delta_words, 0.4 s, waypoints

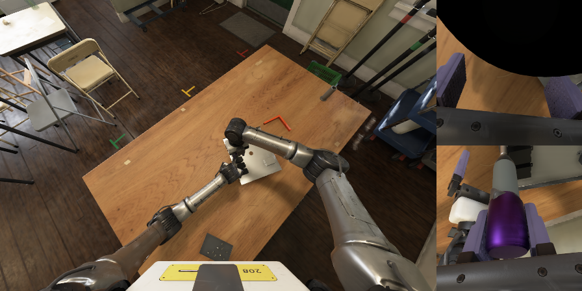R 95 677 221, 15 96 -25, 93 -5 37, 36. L 78 819 174, 15 94 31, 90 0 -43, 94. Base. Head 0 69. Camera 883, 0 93 36, 100 0 0

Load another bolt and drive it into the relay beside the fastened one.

R right 1 up 1 tipaway 1 close 8 L right 1 up 1 close 1 B500500500
